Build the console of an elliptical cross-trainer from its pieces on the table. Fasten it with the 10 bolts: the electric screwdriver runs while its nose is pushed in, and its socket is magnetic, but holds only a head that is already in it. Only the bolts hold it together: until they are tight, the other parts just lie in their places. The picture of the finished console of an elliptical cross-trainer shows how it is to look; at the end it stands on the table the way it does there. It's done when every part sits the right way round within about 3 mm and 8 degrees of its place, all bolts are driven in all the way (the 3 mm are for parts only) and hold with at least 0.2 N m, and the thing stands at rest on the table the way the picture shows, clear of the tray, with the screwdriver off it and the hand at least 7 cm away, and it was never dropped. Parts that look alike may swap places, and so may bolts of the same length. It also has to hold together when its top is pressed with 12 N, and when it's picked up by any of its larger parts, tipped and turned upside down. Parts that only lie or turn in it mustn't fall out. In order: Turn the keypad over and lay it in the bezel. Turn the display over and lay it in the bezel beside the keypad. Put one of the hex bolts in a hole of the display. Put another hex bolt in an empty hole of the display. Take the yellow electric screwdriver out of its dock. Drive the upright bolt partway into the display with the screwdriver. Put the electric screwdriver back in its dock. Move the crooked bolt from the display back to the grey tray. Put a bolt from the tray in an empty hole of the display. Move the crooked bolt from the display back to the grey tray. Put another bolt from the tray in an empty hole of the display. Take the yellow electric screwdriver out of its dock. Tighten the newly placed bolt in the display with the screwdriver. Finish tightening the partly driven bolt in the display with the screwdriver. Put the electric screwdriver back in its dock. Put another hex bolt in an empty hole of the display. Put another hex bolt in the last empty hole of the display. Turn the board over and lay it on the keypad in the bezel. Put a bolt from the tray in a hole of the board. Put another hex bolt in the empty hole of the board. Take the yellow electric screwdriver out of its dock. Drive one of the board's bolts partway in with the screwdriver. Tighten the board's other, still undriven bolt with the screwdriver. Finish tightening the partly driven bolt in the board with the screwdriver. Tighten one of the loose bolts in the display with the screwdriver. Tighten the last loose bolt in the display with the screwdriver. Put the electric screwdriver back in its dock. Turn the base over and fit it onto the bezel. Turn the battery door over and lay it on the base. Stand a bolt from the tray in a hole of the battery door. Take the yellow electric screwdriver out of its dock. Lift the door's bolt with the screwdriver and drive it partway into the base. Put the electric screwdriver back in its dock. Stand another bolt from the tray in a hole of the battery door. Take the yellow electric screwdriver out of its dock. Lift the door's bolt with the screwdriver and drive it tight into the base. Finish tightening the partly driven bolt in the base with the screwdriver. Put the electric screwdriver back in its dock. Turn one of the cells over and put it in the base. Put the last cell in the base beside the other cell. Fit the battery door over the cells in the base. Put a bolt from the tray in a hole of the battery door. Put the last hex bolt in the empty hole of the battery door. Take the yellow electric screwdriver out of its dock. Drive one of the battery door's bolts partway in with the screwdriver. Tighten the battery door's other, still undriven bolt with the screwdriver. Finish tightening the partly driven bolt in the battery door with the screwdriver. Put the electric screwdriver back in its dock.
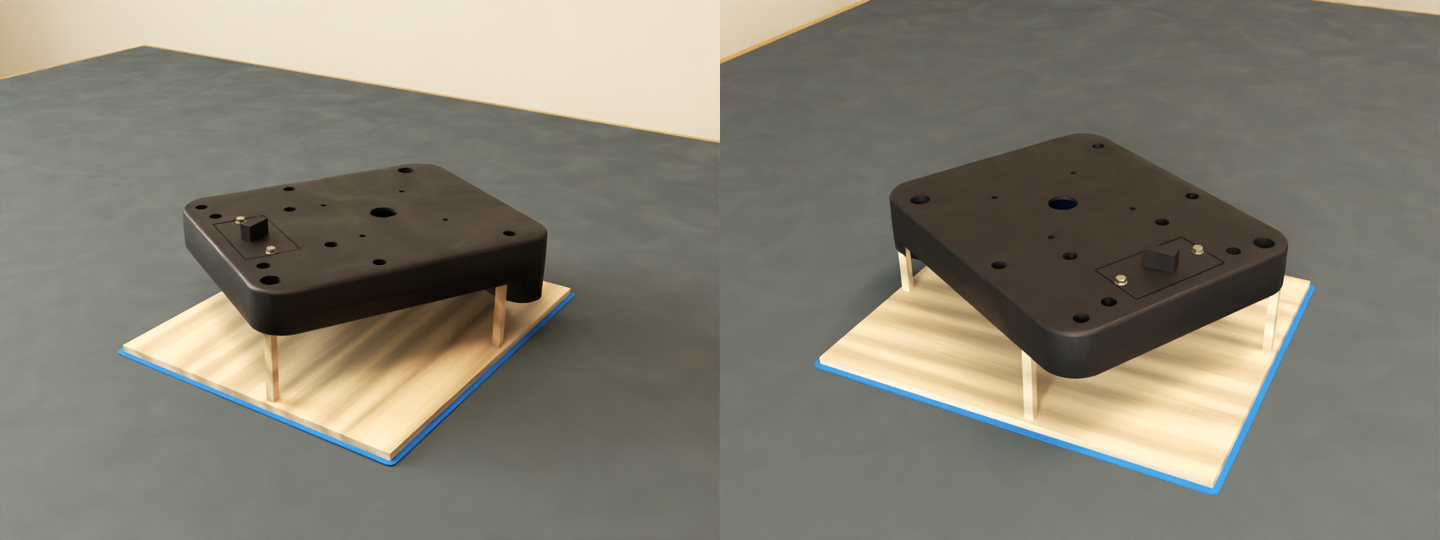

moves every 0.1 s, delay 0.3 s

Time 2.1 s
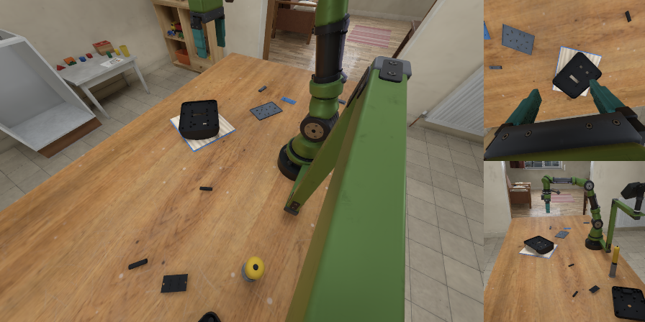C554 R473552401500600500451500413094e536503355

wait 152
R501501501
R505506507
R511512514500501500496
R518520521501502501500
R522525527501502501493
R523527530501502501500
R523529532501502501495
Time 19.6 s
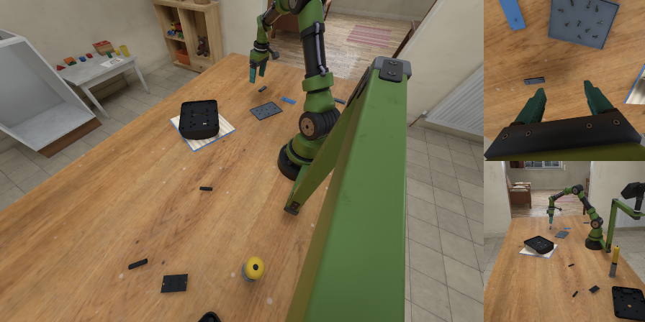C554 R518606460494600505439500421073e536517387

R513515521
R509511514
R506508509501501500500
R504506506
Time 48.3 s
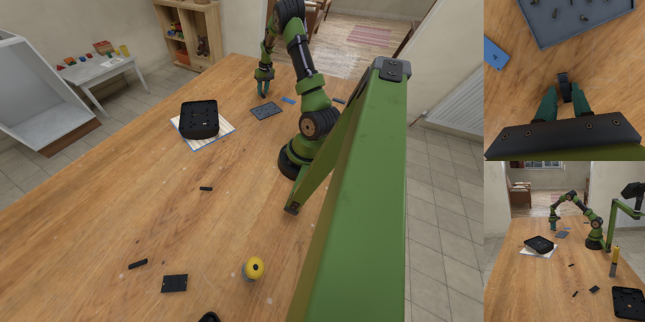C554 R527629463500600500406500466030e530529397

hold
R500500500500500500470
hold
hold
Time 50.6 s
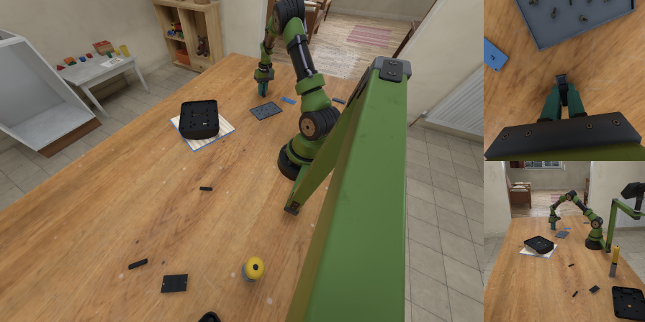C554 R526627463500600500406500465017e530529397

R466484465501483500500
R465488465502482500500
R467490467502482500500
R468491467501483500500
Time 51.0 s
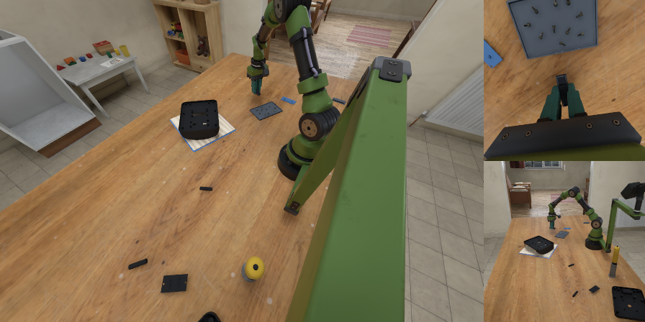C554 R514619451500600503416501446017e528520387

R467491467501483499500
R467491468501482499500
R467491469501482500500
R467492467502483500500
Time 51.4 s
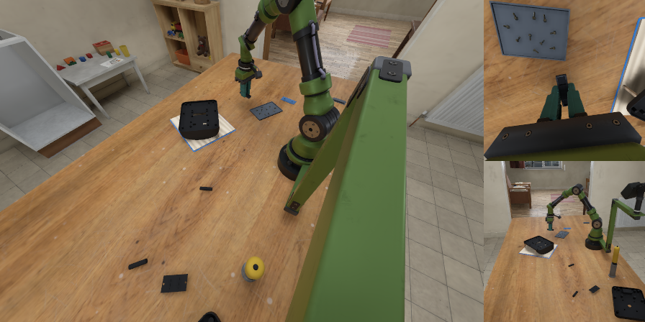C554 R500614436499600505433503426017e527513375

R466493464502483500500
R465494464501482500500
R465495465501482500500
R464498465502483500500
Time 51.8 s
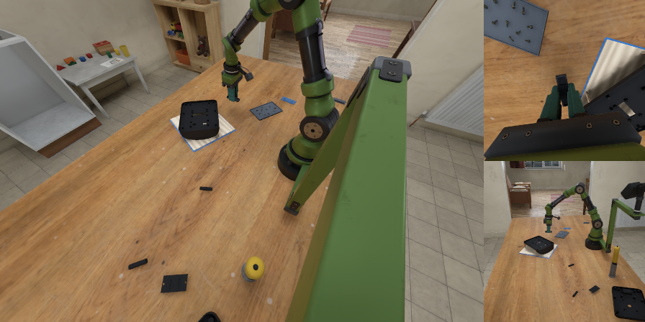C554 R485610421498600508455506411017e526510367

R464501465502483500500
R464502465502483500500
R465501467501483500500
R468502469501484500500
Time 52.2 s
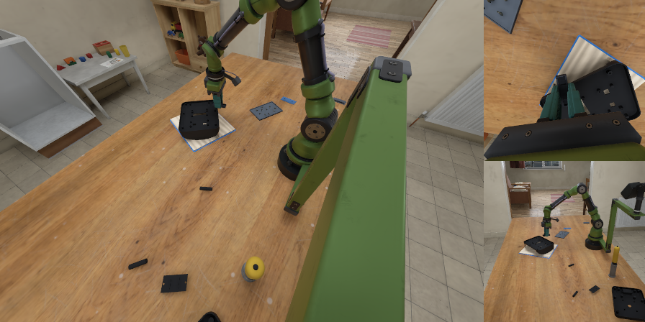C554 R469609405496599510481509402017e524509361

R473506473501486500500
R481510481501490500500
R489512489501494501500
R494510494500497501500
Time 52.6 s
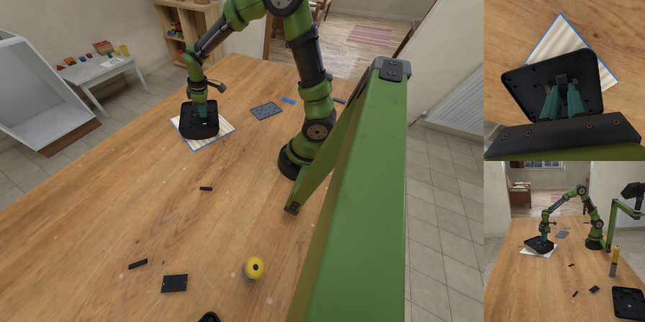C554 R455610391494599511506511401017e519511358

R498509498
R500506501
R500504501
R500502500
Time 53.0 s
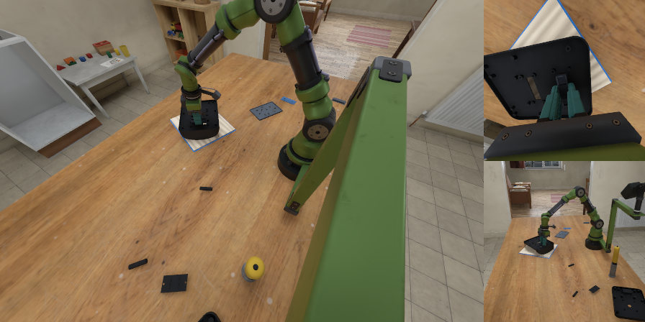C554 R450614386493599511514512402017e514513357

hold
hold
hold
hold
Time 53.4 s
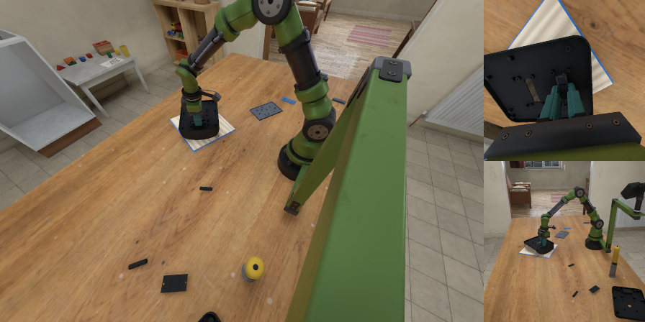C554 R450616387492599511514512402017e513514357

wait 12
R499500500500500499500
R499501500
hold
R500501500
hold
R501501499
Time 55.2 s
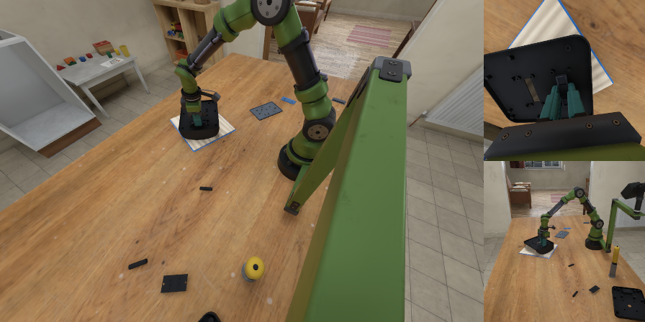C554 R450616387493599511514512402017e513514357

hold
R502501499500500500500
R502501499499500499500
R501501499496500498500
R500501500494500497500
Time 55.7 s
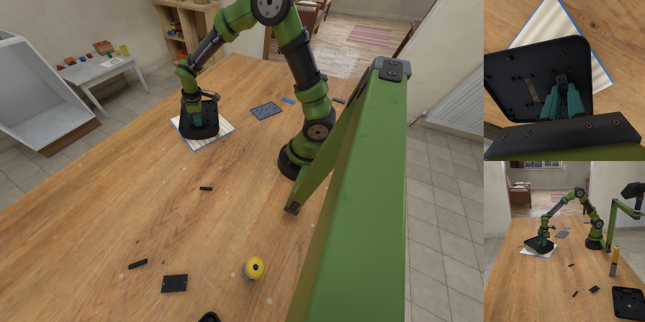C554 R450616386493599511514512402017e513514357

R500501501493500495500
R500501501494500496500
R500502501497500498500
hold
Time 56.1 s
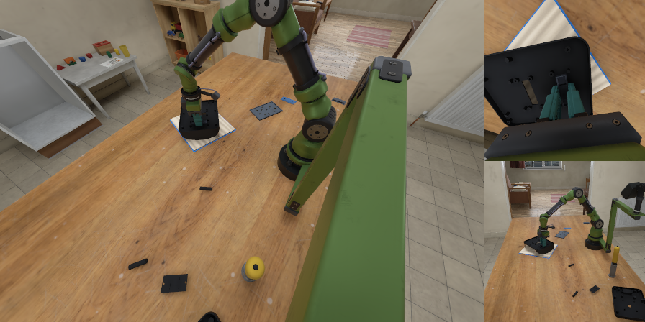C554 R451617386498600503515503401017e511516360

R500503501500500500500
hold
hold
hold
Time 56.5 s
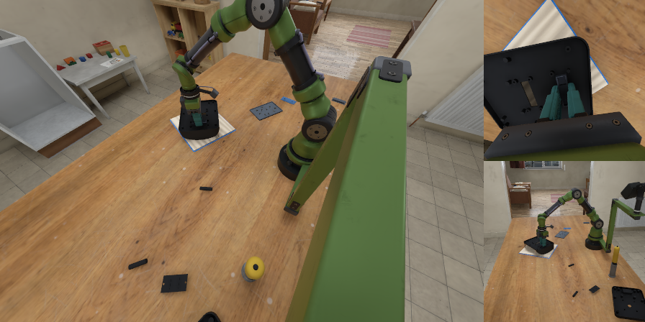C554 R451617386500600500515500401017e511517362

R500500501
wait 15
R500500501500500500514
R500500501500500500508
hold
hold
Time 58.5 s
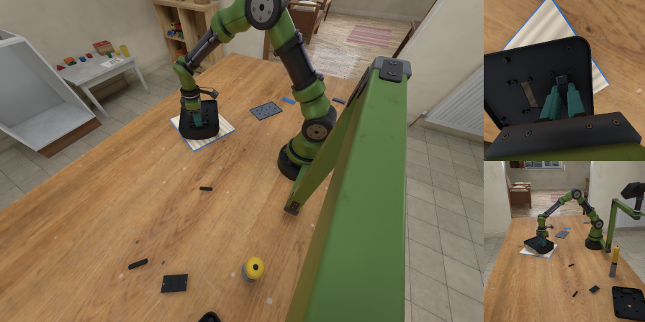C554 R451618387500600500515500401017e510517362

hold
hold
hold
hold
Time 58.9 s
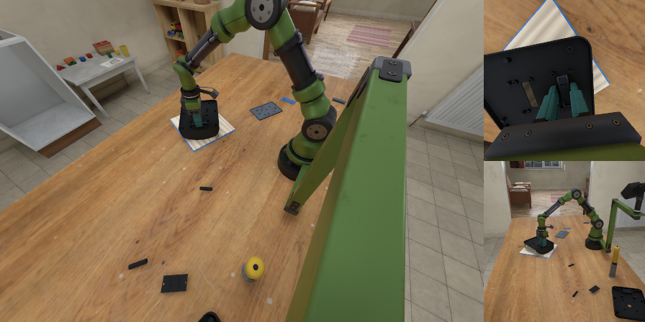C554 R451618387500600500515500401025e510517362

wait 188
R500498500
R499494500
R500490502501500500504
R503485506
R506482512502500500500
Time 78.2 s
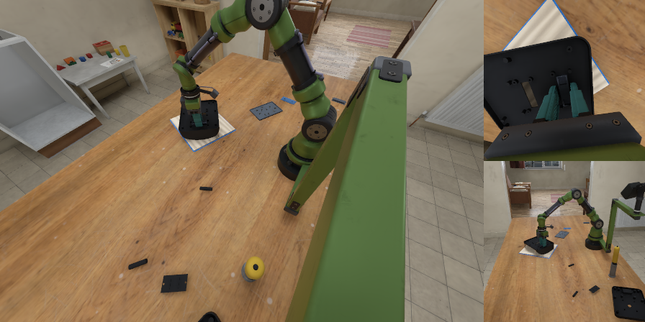C554 R451617387500600500515500401025e511517362

R508481520503500501500
R511480527504499501505
R513477534505499502500
R517476539506499502505
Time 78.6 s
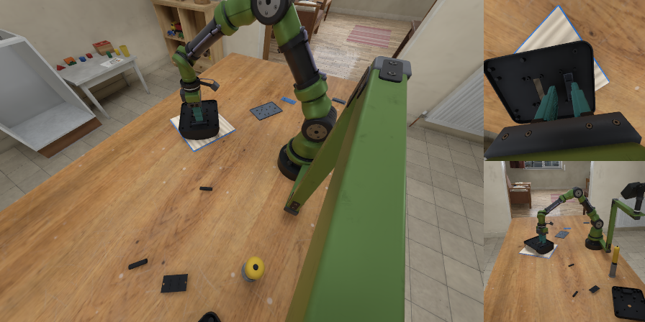C554 R452610391500600502515502401029e513515361

R521476539507499501500
R524477539507499501505
R528479541508498500500
R531482542508498499505
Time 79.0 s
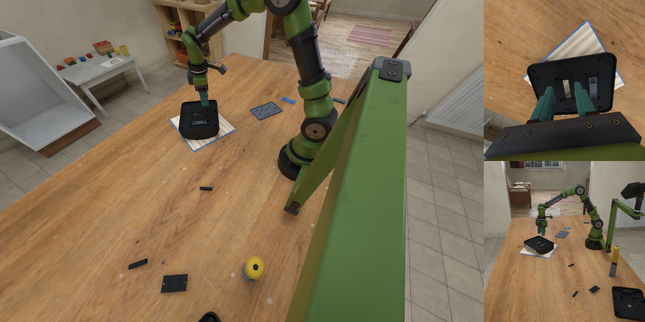C554 R459600406497599510516511402039e520511362

R532485540508499499500
R534487539508499499505
R536489538508498498500
R539491537509498497505
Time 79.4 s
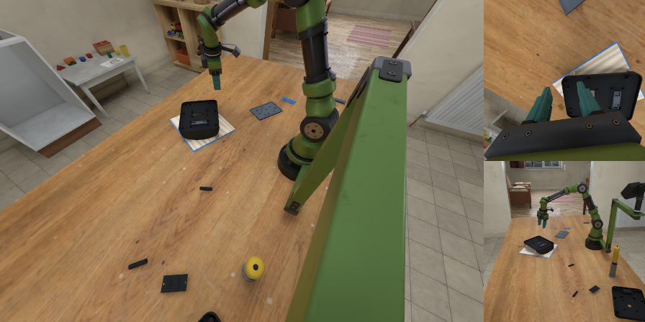C554 R471591424496598522519522404049e527508363

R541491534509498497500
R542490532509498496505
R543490531509498495500
R544491529508498494505
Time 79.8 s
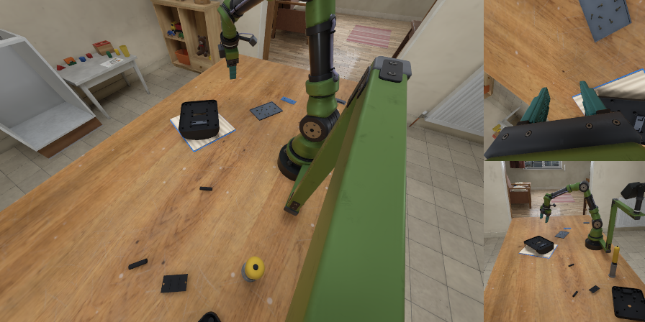C554 R488587441498594534522533408059e533506363

R544494526508498494500
R544497523508498493506
R545500521508498492500
R548502519508498492505
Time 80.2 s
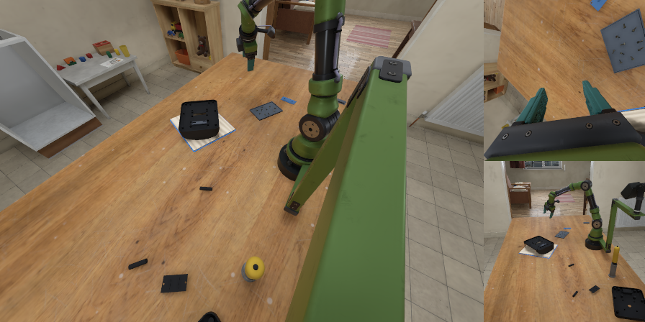C554 R507583454504589546528543414069e538505363

R550503516507498491500
R550503514507498491504
R552504512507498490500
R553505509506497489500
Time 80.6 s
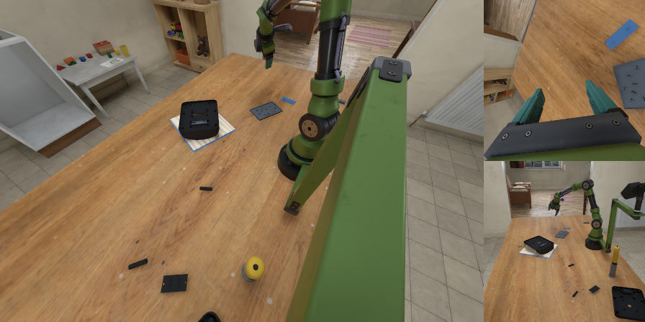C554 R528583463512582556536549421080e542504363

R552506506505497489500
R551508503505498489500
R552510502505498488500e485505509
R548511502504498489505
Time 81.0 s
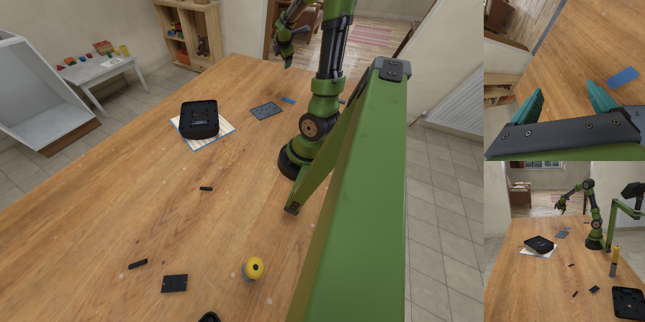C554 R551585468522573564547550427084e544504364

R537510499502498491500
R529507497501499492500
R527504498502499493500
R533506497502499492497e460534526
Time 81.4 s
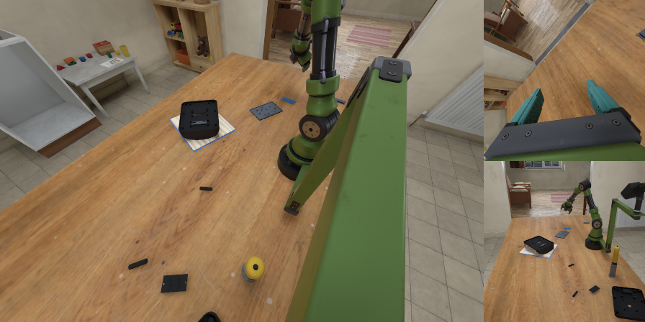C554 R572590469531565570558546432084e538506367

R543511495502498489500
R547515492502498487500
R546518488502498486500
R545519486501497486500
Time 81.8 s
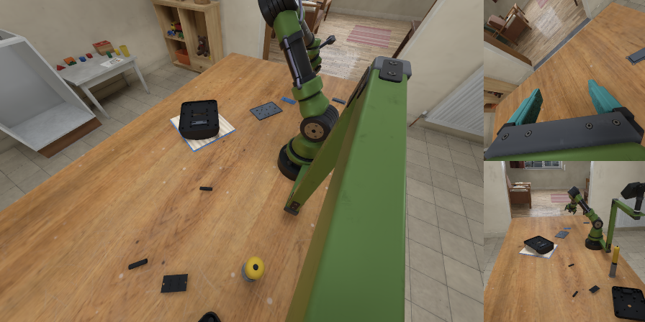C554 R586593467536559572564540435089e518518376

R544520486500497486500
R542523485500498487500
R540526485499498487500
R537525483499498488500
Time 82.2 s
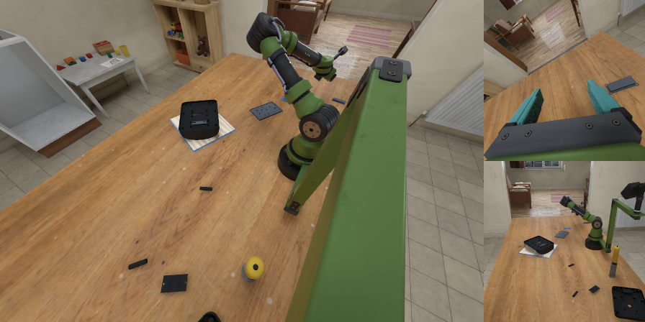C554 R606601462545549574574526438086e512539394

R533523482499498489500
R528520485499499490500
R521514490499499493500
R515509494499500496500
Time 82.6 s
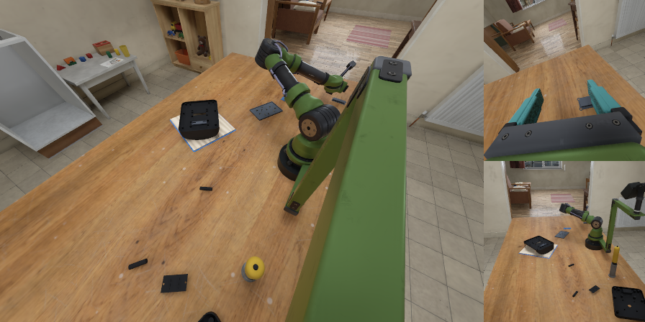C554 R623612455551541576580510441086e520558409

R510507496500500497500
R506505497
R504503498500500499500
R503501500
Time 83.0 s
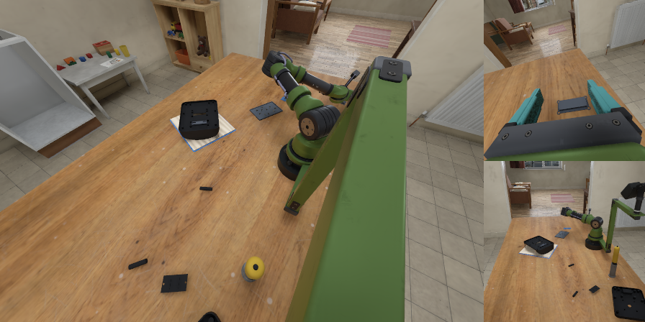C554 R632617451554537576581502441086e528569414

hold
hold
hold
hold
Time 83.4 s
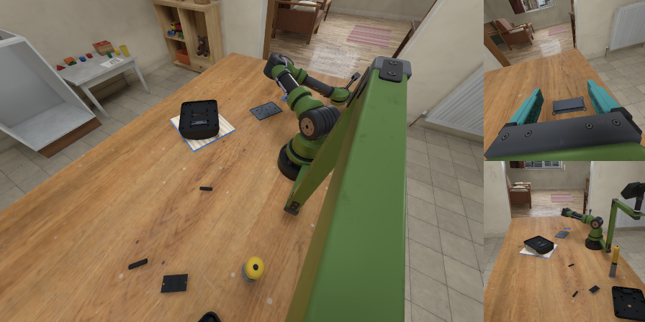C554 R634619451554536576581500442086e530571415

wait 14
R500503499
R499510499
R499515499
R499515499
R500512499
R500510499
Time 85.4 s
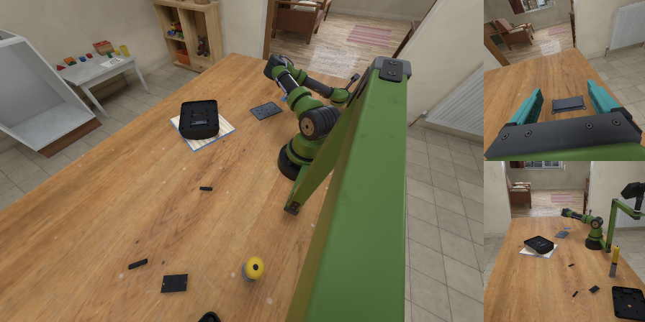C554 R634620450554536576581501441086e530572416

R500507500
R500505500
R500503500
hold
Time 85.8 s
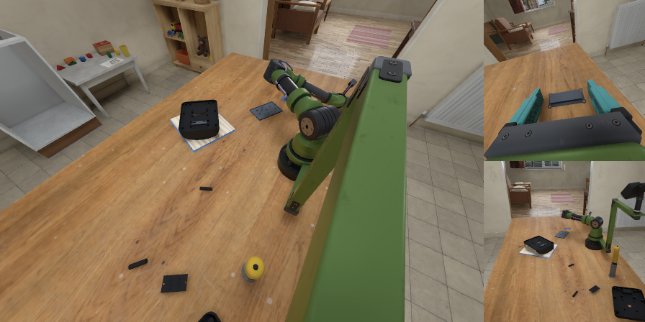C554 R633626450554536576581501442086e531576416

hold
R500500500500500500494
hold
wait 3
R499500500500500500494
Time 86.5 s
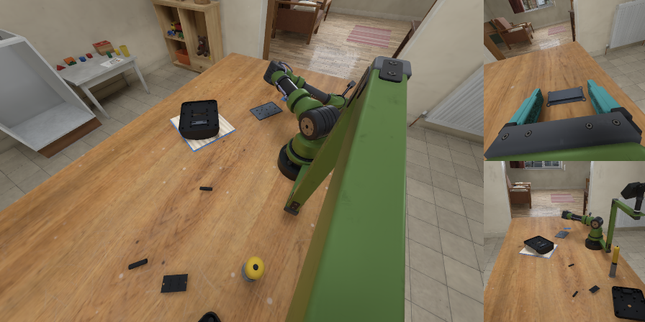C554 R634627450554536576581501441086e531578416

hold
R500500500500500500494
hold
R500500500500500500494
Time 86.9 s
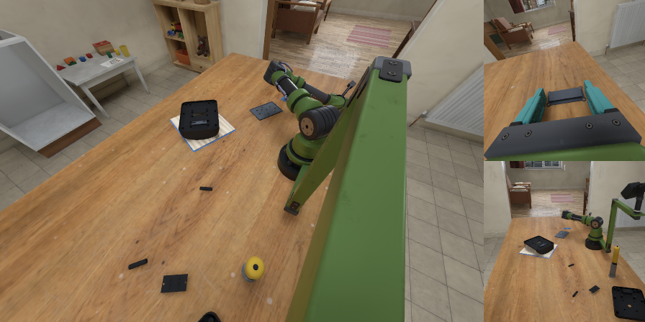C554 R633627450554536576581501441074e531578416

hold
R500500500500500500494
hold
hold
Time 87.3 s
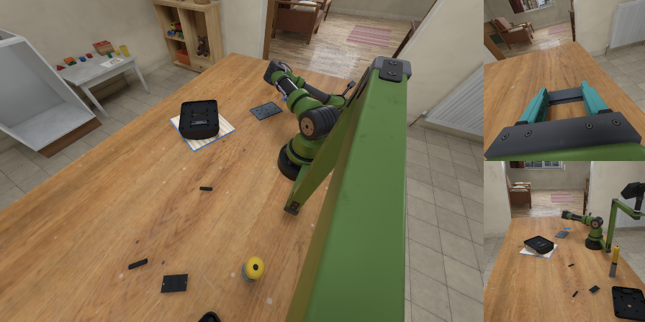C554 R633627450554536576581501442063e531578416

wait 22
R499498500499500500500
R496489500498500500500
R488482500496499501500
R473480499491498504500
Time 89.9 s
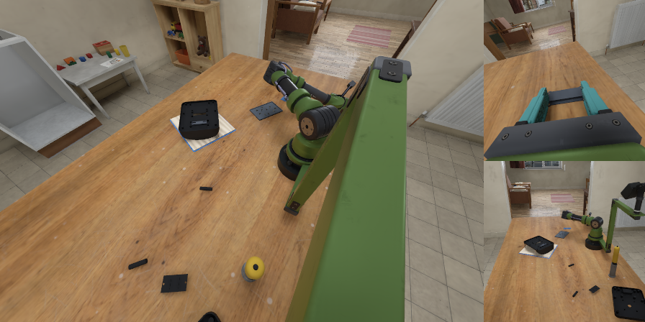C554 R633627450554536576581500442062e531578416

R459481498486497506500
R454484497484497506500
R453487496483497506500
R451488496483497507500e469460463
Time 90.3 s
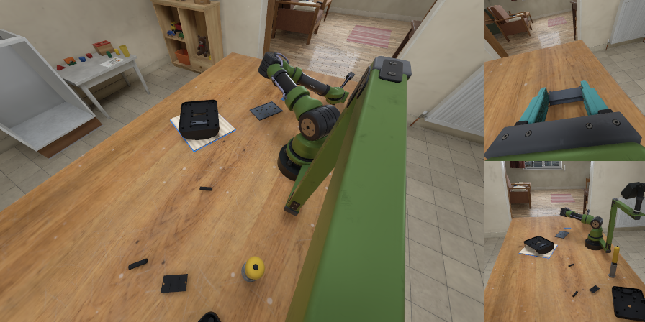C554 R625620450551546573582498443062e524569413

R450489496483497507500
R451491495483497506500
R452492494483497506500e485471463
R452494494483497507500
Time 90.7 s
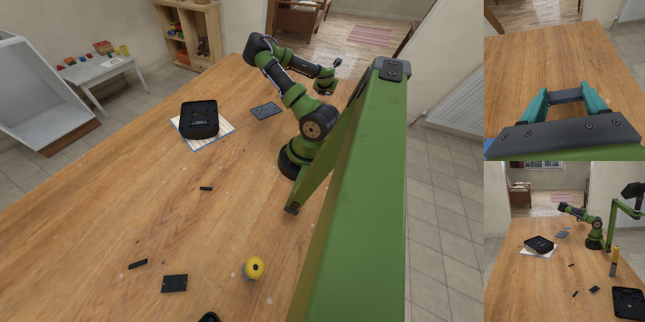C554 R603614448542567561586492449062e509551399

R452495494483497507500e487491474
R452495493483497506500
R452496492482497506500
R453497493482497507500
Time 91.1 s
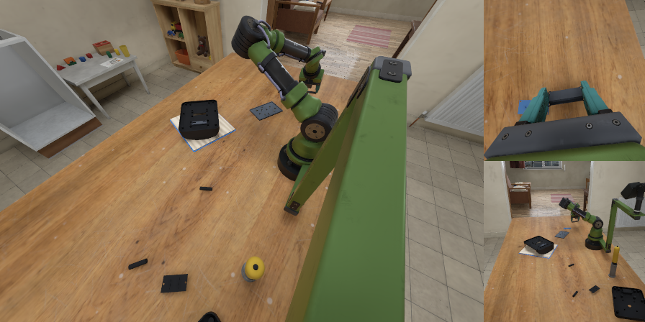C554 R582611445532584543589488456062e502538383

R452500494483497507500
R451502494483497507500
R450502494483497507500e501498499
R450503493482497507500
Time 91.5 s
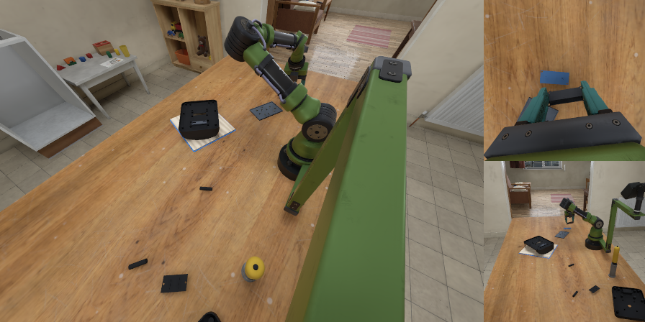C554 R561609442523595521592486463062e497536374

R451504493482497507500
R452505496483497507500
R451506497483497507500
R450507496483497507500
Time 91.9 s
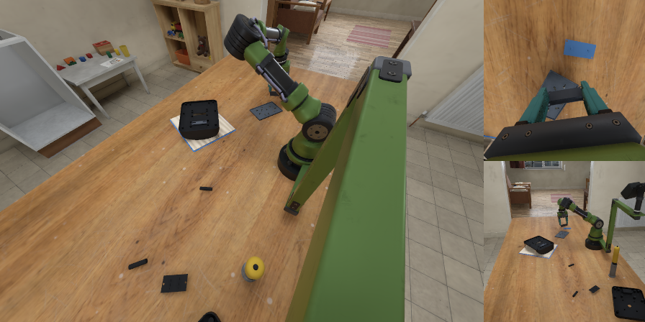C554 R540610439513599496595486471062e497535373

R451508494483497507500
R452509494483497507500
R452510494484497507500
R452513494484497507500
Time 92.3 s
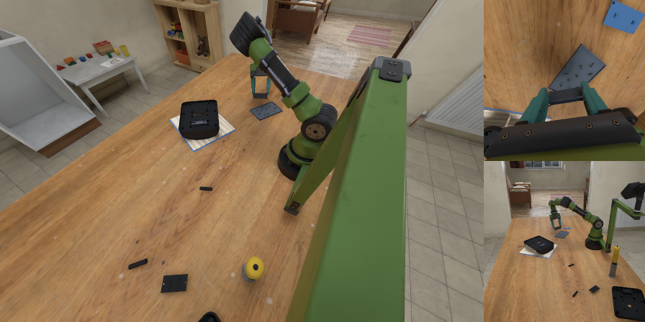C554 R518613437505596471597489479062e501535379

R452517495483497507500
R456518496484497507500
R463518497487498506500
R475516497491499504500
